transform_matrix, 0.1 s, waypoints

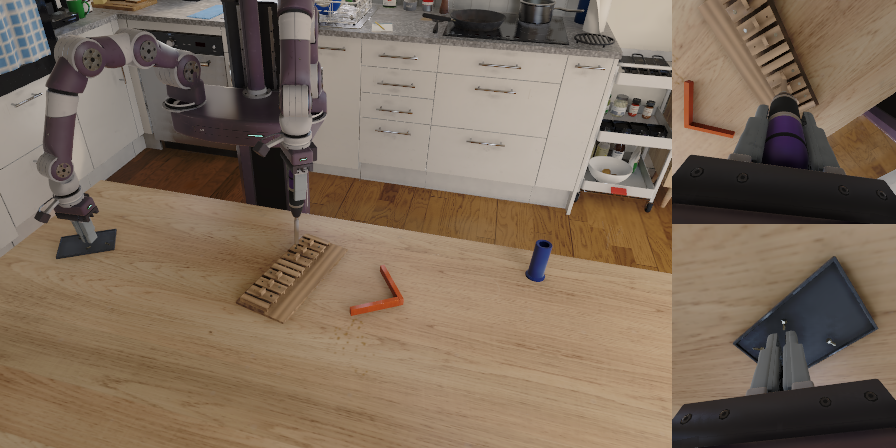R 464 -313 36, -7 5 -100, -3 -100 -5, 7. L 401 267 228, 1 -4 -100, -81 -58 1, 36. Base. Camera 1396 602 876, -79 -19 -58, -23 97 0
right matrix: 0.997 -0.030 -0.067 0.464 -0.027 -0.999 0.047 -0.313 -0.068 -0.045 -0.997 0.036; gripper: 0.007
left matrix: 0.583 -0.812 0.010 0.401 -0.812 -0.583 -0.035 0.267 0.034 0.013 -0.999 0.228; gripper: 0.036
base: 0.000 0.000 0.000

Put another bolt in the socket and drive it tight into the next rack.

right gripper: 0.009
left matrix: 0.622 -0.783 0.006 0.400 -0.783 -0.622 -0.007 0.280 0.009 0.000 -1.000 0.222; gripper: 0.026
